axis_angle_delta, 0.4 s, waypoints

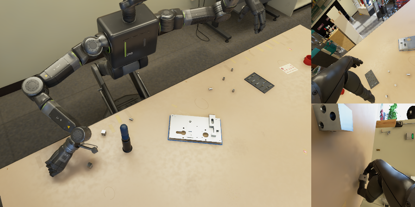R 393 -624 8, -49 -55 -67, 74 -67 0, 5, tips 18 32 106, 18 60 108, 6 43 64, -10 41 58, -21 40 52. L 415 468 368, 0 0 -100, -100 0 0, 96, tips 15 12 123, 21 -106 124, 4 -106 125, -13 -107 122, -28 -104 102. Base. Camera 1070 -500 1057, -54 35 -77, 54 84 0

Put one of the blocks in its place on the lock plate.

right position: 0.0 0.0 1.4; gripper: 0.0; thumb: 0.0 0.6 -0.3; index: 0.2 -0.9 -0.5; middle: 0.0 0.0 -0.1; ring: 0.0 0.1 -0.1; little: 0.0 0.1 -0.1
base: 0.0 0.0 0.0
